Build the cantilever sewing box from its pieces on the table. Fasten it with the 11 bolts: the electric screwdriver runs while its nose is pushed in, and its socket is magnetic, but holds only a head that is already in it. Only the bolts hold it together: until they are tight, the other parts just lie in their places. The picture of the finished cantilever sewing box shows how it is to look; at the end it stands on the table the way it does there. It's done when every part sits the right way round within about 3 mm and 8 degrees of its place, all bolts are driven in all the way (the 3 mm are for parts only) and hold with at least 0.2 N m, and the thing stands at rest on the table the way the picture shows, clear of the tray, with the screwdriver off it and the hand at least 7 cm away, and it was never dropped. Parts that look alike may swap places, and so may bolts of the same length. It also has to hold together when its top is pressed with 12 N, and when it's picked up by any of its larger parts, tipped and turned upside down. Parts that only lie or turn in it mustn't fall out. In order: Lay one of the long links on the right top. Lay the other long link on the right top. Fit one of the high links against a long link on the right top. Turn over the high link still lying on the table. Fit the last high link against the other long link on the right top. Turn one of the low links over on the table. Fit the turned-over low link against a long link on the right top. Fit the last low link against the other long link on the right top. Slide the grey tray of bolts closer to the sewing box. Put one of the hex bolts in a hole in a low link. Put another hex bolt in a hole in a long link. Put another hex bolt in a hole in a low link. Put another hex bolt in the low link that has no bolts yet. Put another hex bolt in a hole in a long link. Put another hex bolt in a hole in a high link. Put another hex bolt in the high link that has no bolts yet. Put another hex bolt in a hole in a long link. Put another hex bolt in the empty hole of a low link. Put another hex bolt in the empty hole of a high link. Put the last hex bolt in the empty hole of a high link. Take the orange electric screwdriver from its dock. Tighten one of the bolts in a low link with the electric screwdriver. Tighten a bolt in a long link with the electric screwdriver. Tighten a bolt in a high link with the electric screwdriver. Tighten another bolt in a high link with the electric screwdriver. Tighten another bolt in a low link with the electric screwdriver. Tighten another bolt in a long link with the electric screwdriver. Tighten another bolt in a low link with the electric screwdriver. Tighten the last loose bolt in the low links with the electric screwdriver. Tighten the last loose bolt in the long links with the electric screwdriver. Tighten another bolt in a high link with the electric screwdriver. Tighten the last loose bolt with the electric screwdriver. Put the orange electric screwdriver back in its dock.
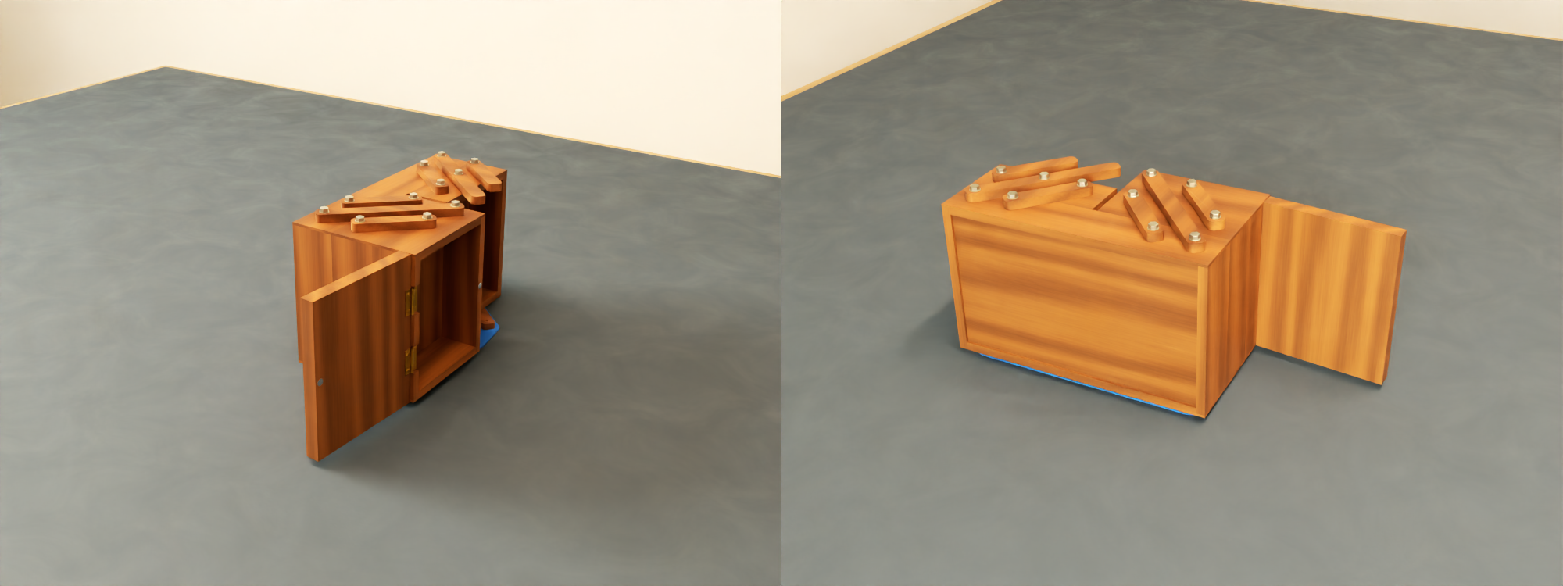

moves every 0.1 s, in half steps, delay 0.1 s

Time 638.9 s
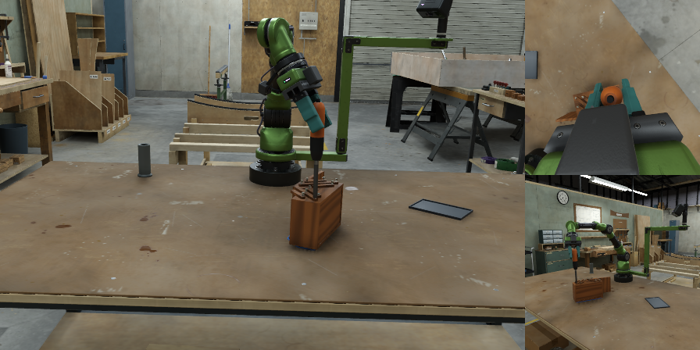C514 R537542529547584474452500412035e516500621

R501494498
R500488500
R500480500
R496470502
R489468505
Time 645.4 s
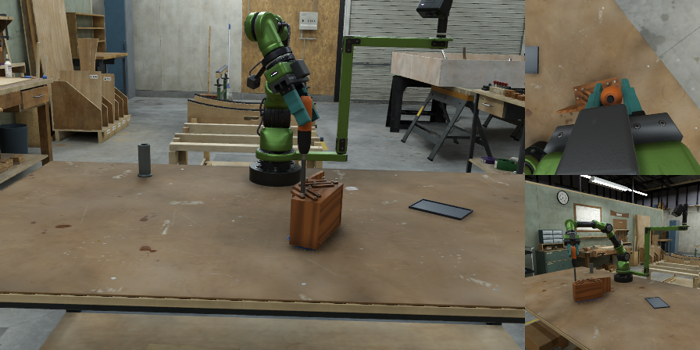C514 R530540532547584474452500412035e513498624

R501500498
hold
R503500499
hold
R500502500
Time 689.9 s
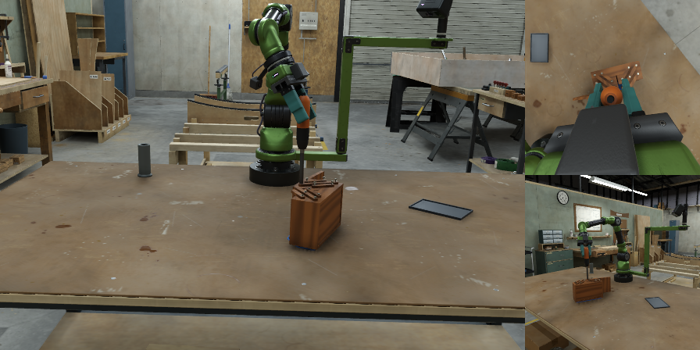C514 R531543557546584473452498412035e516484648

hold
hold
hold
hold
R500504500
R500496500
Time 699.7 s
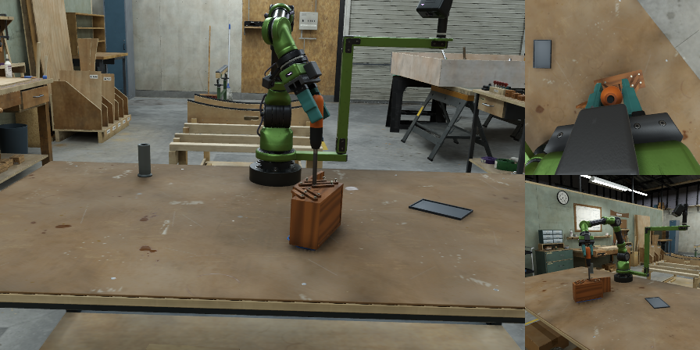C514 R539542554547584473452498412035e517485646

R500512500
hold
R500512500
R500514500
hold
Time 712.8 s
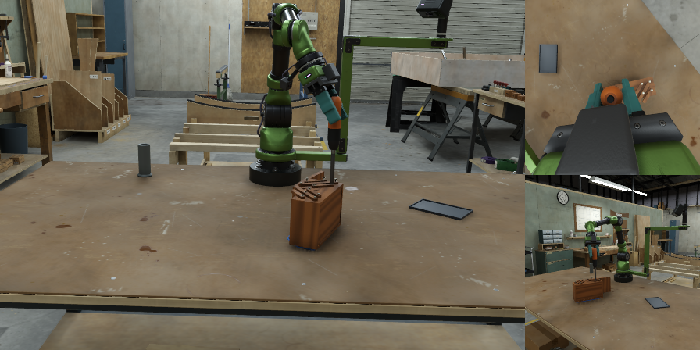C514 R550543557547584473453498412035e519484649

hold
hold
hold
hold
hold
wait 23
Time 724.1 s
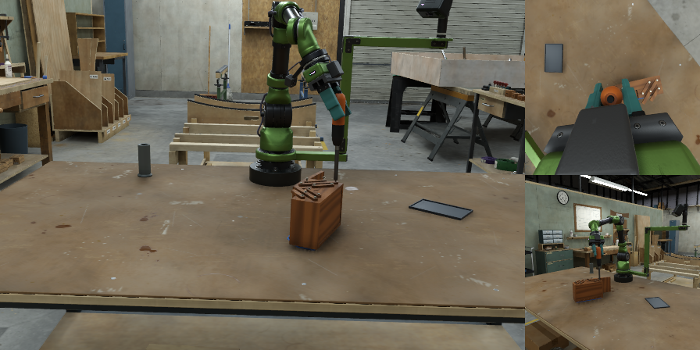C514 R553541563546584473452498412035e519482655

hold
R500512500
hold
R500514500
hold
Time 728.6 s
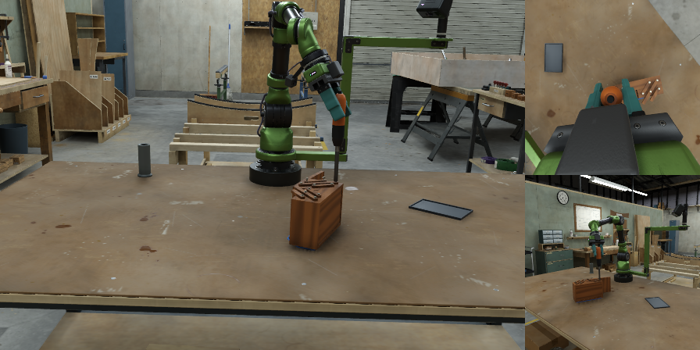C514 R553542563546585473452498412035e519482655

R500480500
R497474501
R492472504
R483472508
R475482512
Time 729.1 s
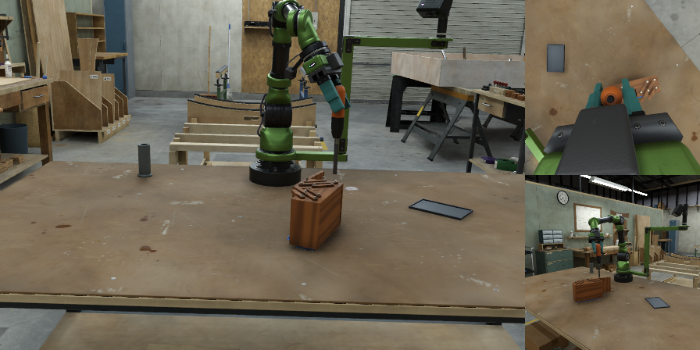C514 R552536563546585473452498412035e519482655

R475494512
R484502506
R494504501
hold
hold
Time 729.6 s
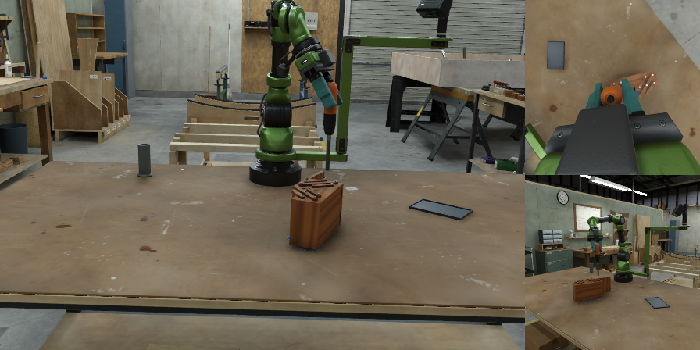C514 R548536565546585473452498412035e518481658

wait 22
R495502504
R487508505
R488512504
R494512501
R499510502
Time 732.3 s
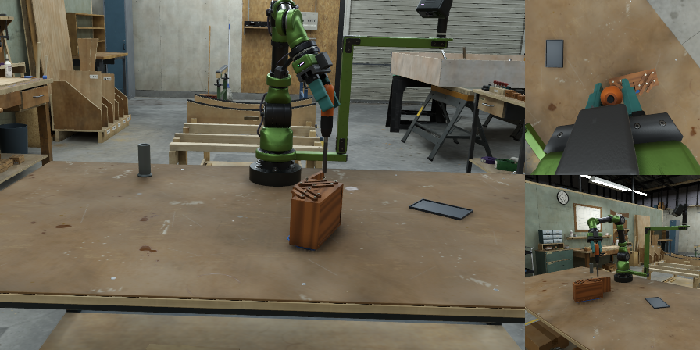C514 R546538566546585473452498412035e518481658

R499508502
R500506500
hold
R500502500
hold
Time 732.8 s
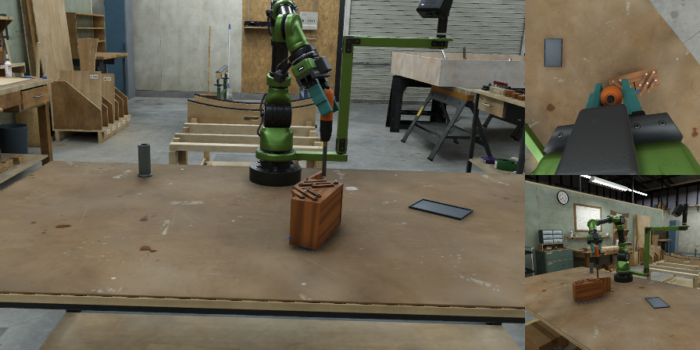C514 R546539566546585473452498412035e518481658

R500500500
R502500501
hold
hold
R500500500
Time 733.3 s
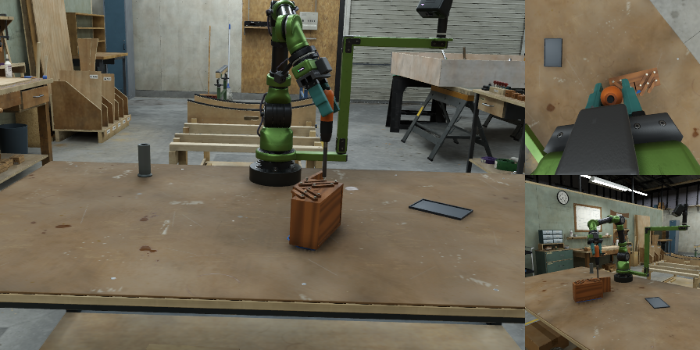C514 R546540566546585473452498412035e518481658

hold
hold
R500502500
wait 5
R498500499
R497500498
hold
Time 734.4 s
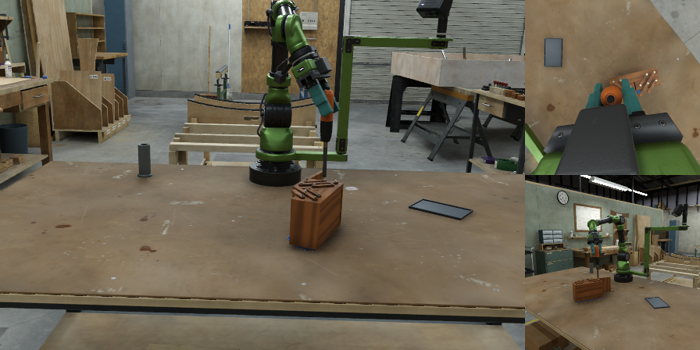C514 R546540566546585473452498412035e518481658

R501500498
R503500499
hold
R503500502
R501500503
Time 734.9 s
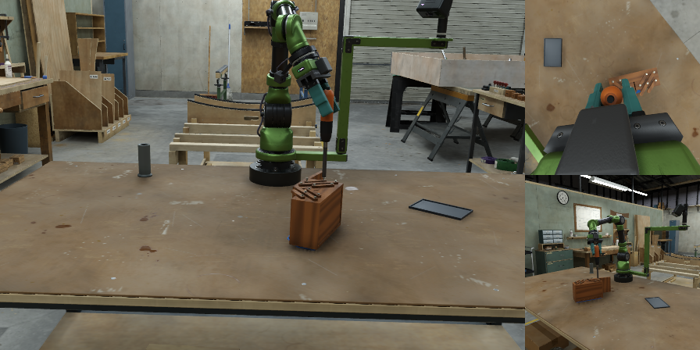C514 R546540566546585473452498412035e518481658

hold
R496500502
hold
R497500501
R501500498
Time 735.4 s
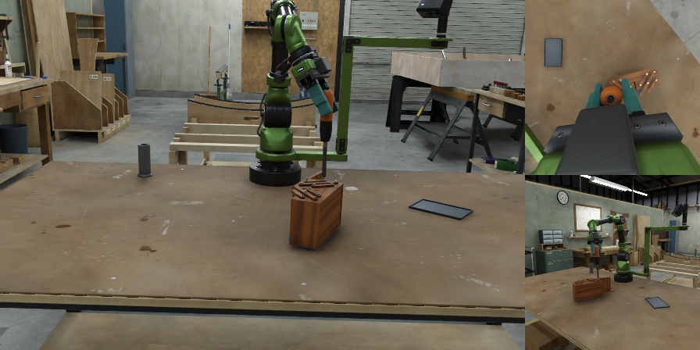C514 R546540566546584473452498412035e518481659

R501502498
R501504498
R500506500
R498508499
R498510499
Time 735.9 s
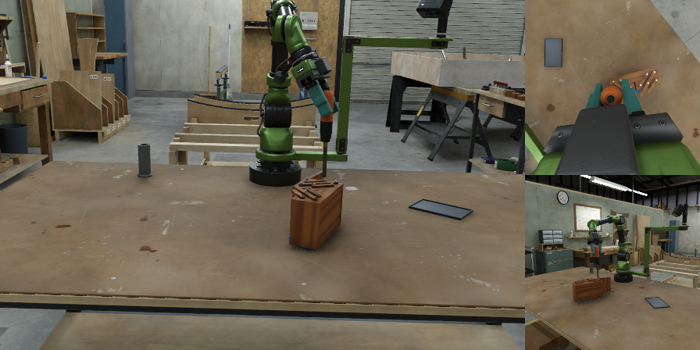C514 R546540566546585473452498412035e518481658

R498510499
R500510500
R500512500
R500512500
R500512500
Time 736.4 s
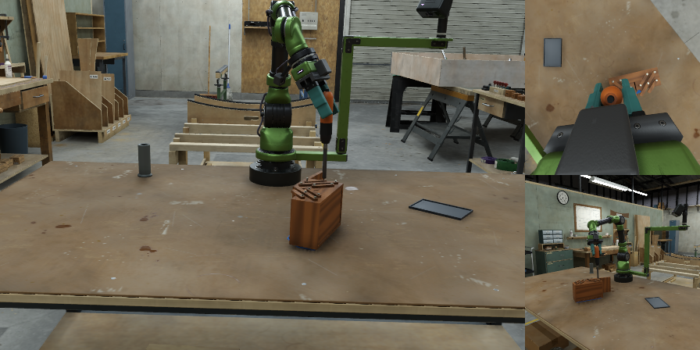C514 R546541566546585473452498412035e518481658

hold
R500510500
hold
hold
hold
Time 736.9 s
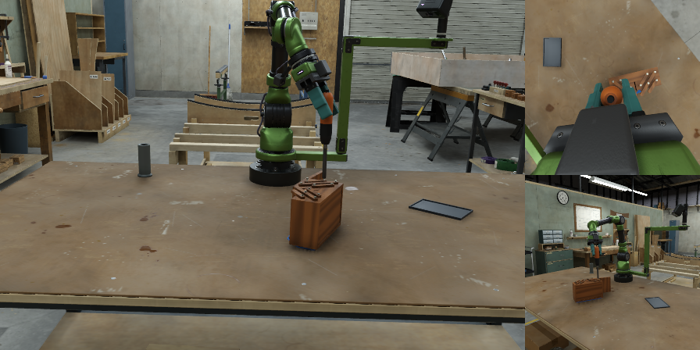C514 R546541566546585473452498412035e518481658

hold
hold
hold
hold
hold
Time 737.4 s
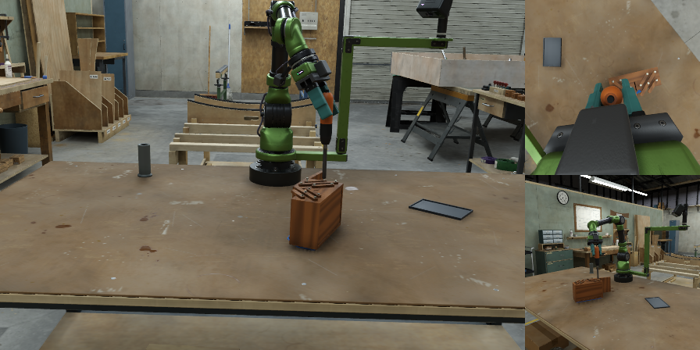C514 R546542566546585473452498412035e518481658

hold
hold
hold
hold
hold
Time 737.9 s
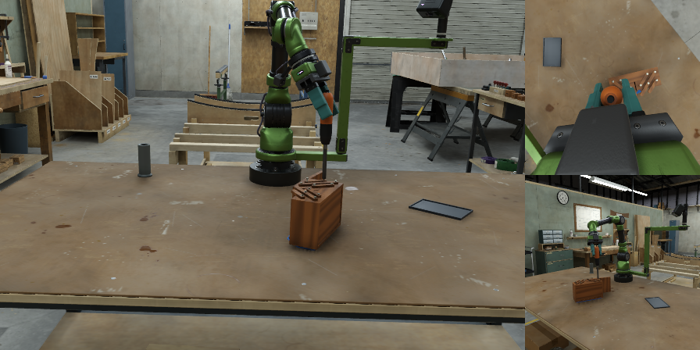C514 R546542566546585473452498412035e518481658

hold
hold
hold
R500508500
R500510500
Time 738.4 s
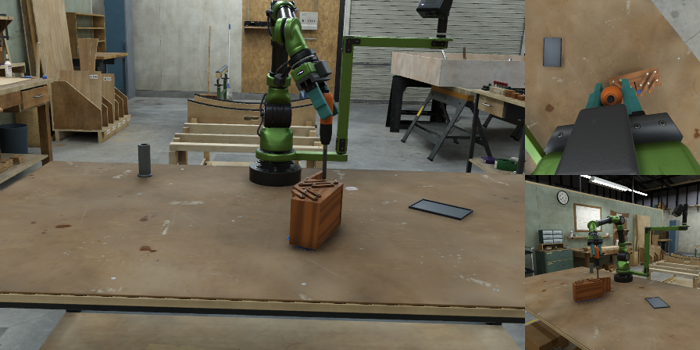C514 R546542566546585473452498412035e518481658

hold
R498510499
R498512499
hold
R500512500
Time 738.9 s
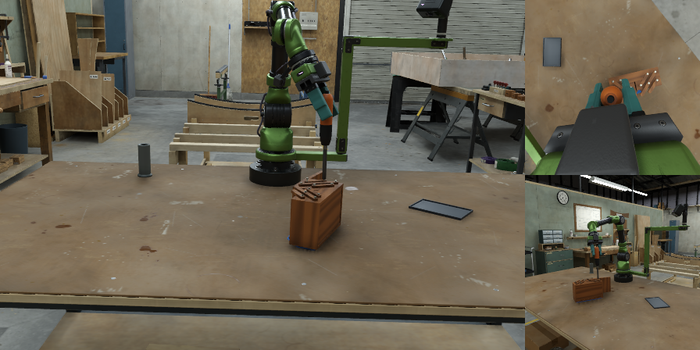C514 R546542566546584473452498412035e518481658

hold
R500512500
R500514500
hold
hold
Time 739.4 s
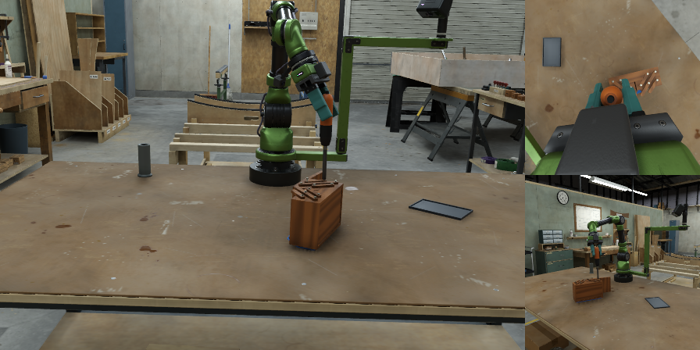C514 R546542566546584473452498412035e518481658

R500514500
hold
hold
hold
hold
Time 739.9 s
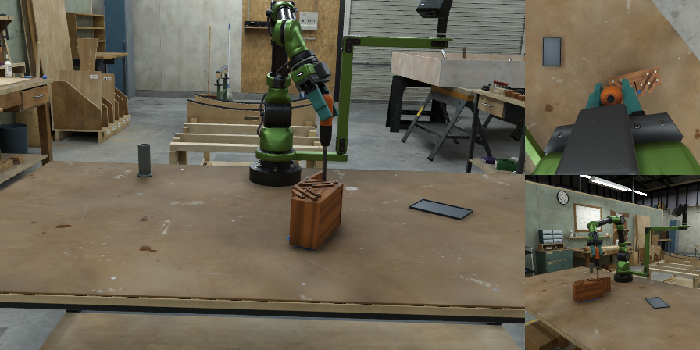C514 R546543566546584473452498412035e518481658

hold
hold
hold
hold
hold
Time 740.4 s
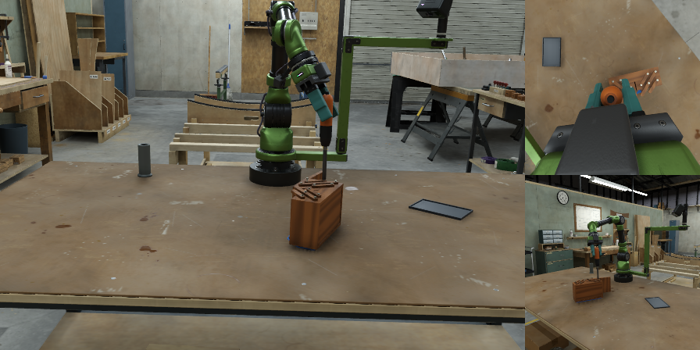C514 R546543566546584473452498412035e518481658

hold
R498512499
hold
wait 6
R500510500
R501502498
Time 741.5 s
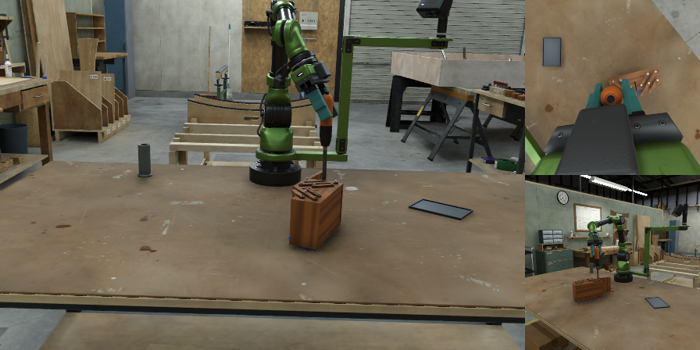C514 R546543566547584473452498412035e518481658

R501494498
R501492498
R500492500
R500484500
R500476500
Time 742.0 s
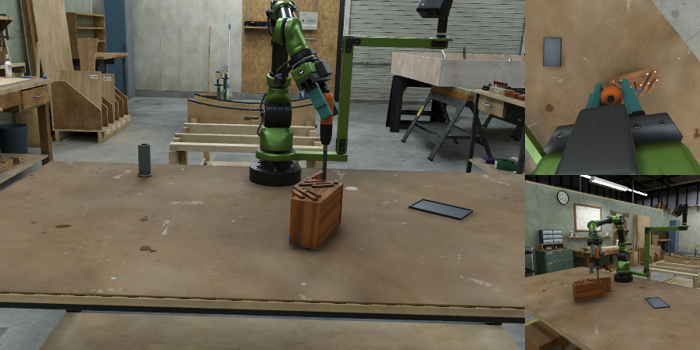C514 R546542566546585474452498412035e518481658

R494472498
R487470494
R473478489
R464490485
R462496484
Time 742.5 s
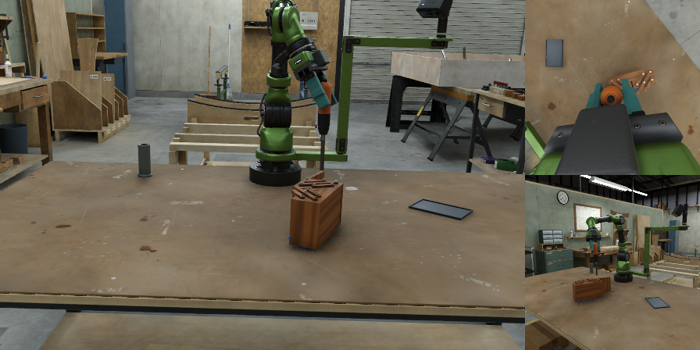C514 R543535565546585473452498412035e518481657

R470498487
R483502493499500502500
R495506497
hold
R500500500
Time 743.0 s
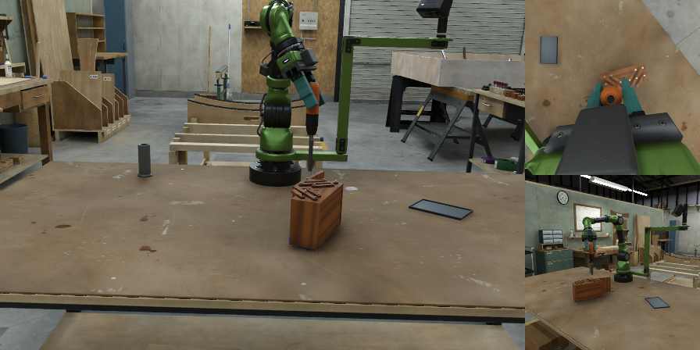C514 R537536562545585473452497412035e517482655

hold
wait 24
R499500502
R495506504
R491512506
R492512504
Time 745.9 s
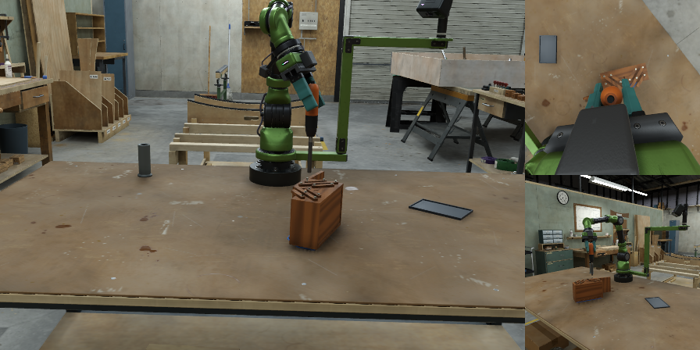C514 R536537562545585473452498412035e517482655

R497510501
R500508500
R500506500
R500504500
R500504500
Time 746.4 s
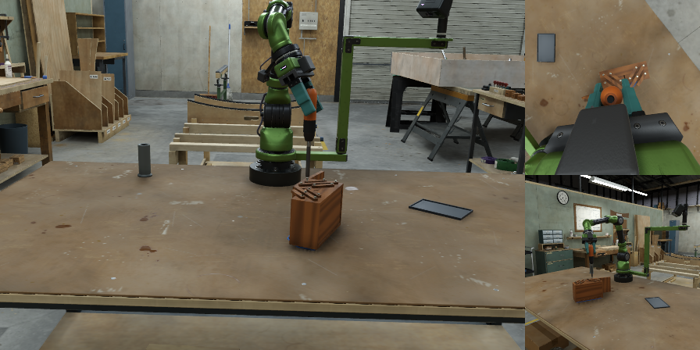C514 R535539563545585473452498412035e517482655

hold
hold
R499500502
hold
R499500502
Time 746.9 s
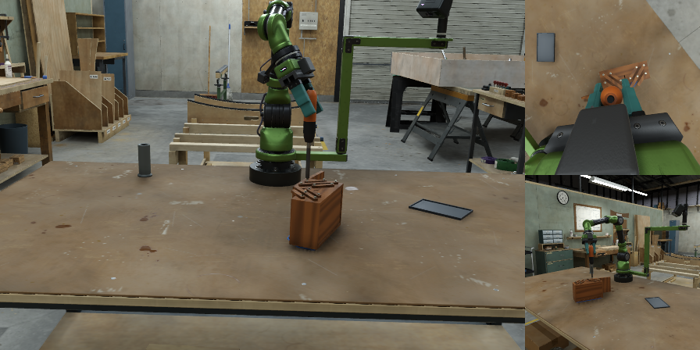C514 R535540563545585473452498412035e517482655

hold
R500500500
R498502499
hold
R499502502
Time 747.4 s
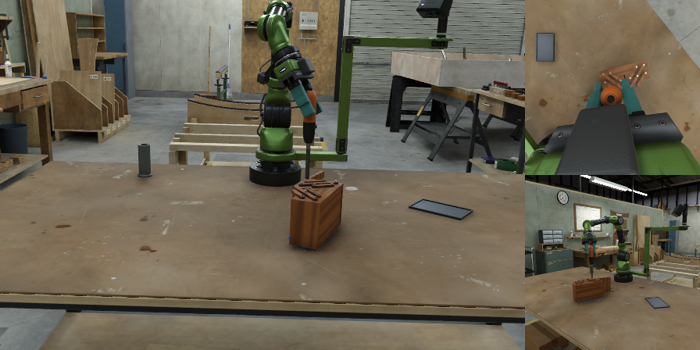C514 R535540563545585473452498412035e517482655

R499504502
R499506502
R499508502
R499510502
R500510500
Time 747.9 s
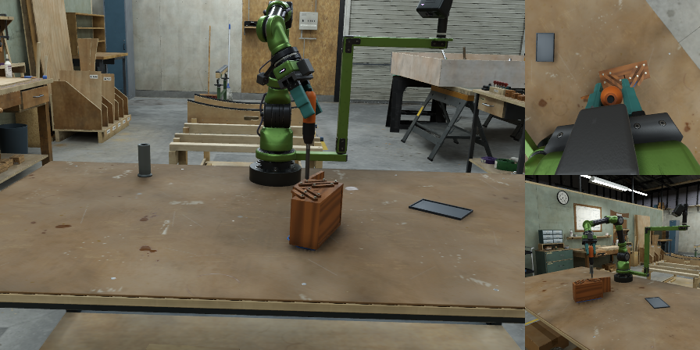C514 R535541563546584472452497412035e517482655

R500510500
R500512500
hold
hold
hold
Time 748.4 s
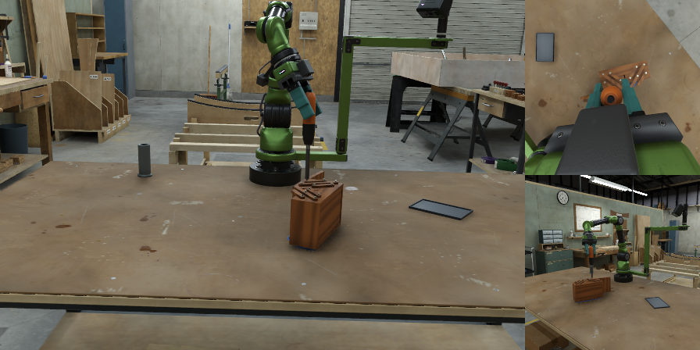C514 R535541563546584473452497412035e517482655

hold
hold
hold
hold
hold
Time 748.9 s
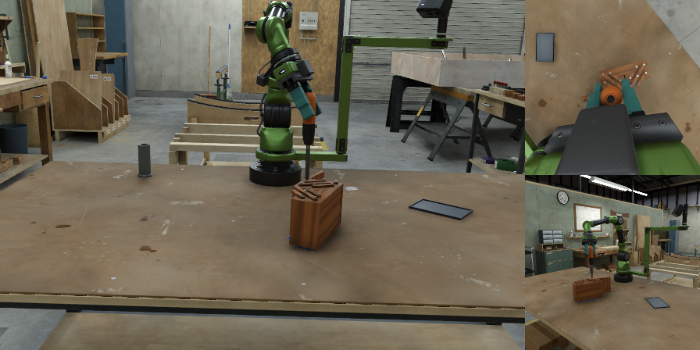C514 R535541563546585473452497412035e517482655

hold
hold
hold
hold
hold
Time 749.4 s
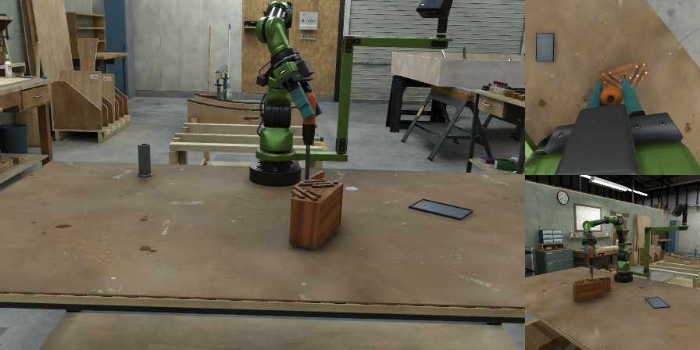C514 R535541563546585473452497412035e517482655

hold
hold
hold
hold
hold
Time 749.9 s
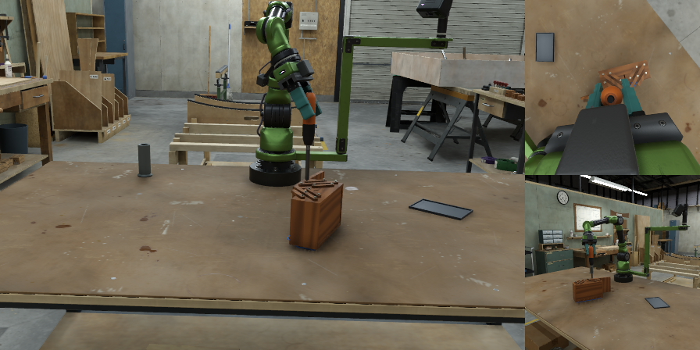C514 R535542563546585473452497412035e517482655

hold
R499510502
hold
R500510500
R500512500
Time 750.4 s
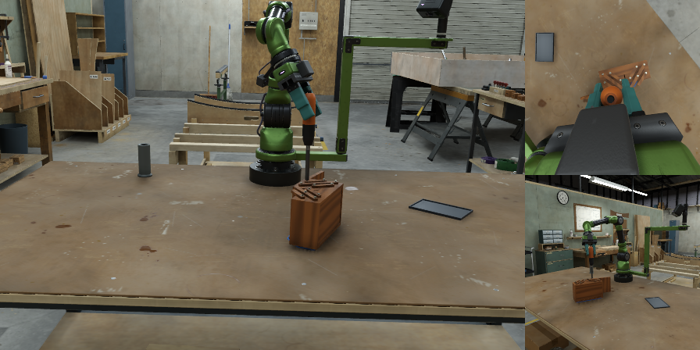C514 R535542563546584472452497412035e516482655

hold
R500512500
R500512500
hold
R500512500
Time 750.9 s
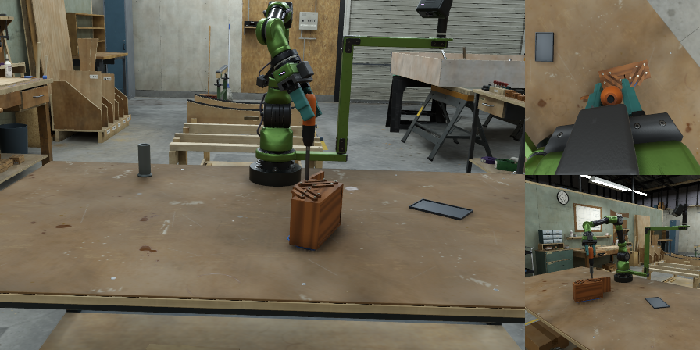C514 R535542563546585473452498412035e516482655

R500514500
hold
hold
hold
hold
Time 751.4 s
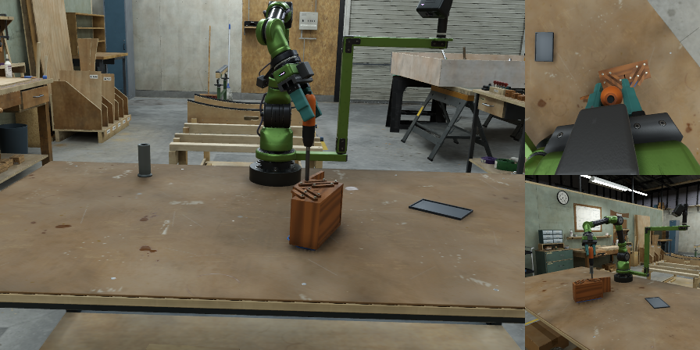C514 R535542563546585473452498412035e516482655

hold
hold
hold
hold
hold
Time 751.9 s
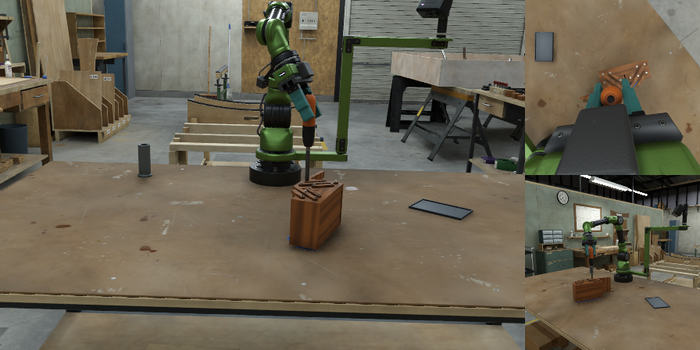C514 R535543563546585473452498412035e516482655

hold
R500512500
hold
hold
hold
